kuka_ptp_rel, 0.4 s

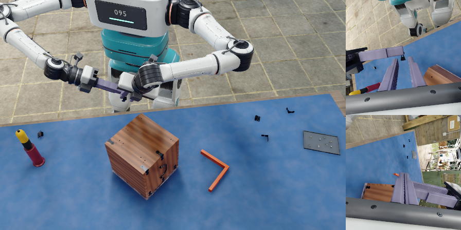R joints 95 36 -108 108 -24 35 30, 355 79 257, -26 86 -44, 20 49 85, 1. L joints 96 49 -89 102 -53 80 -118, 387 106 271, -30 -50 -81, -26 86 -44, 26. Torso joints 372. Base. Camera 1058 482 1091, -60 -18 -78, -29 96 1

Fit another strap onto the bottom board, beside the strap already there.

R: GRIP(0.0)
L: PTP_REL {A1 -0.32, A2 -0.23, A3 -0.10, A4 0.16, A5 -0.30, A6 -0.47, A7 0.13}
